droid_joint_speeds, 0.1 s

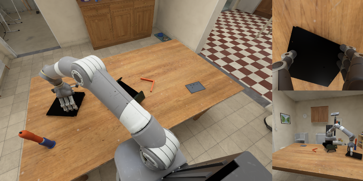R joints -24 55 14 66 -32 71 -153, 649 369 48, -1 0 -100, -99 14 1, 135, tips 0 -80 176, 30 78 179, 0 78 179, -30 79 178. Torso joints 673. Base. Camera 9 125 776, 56 -26 -79, -42 -91 0

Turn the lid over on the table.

[0.00, -0.10, 0.01, -0.04, -0.03, 0.17, -0.07, 0.09, 0.000, -0.014, -0.001, 0.000, 0.000, 0.000, 0.000, 0.012, 0.001, 0.000, 0.000, 0.000, 0.000, 0.000, 0.000, 0.00]
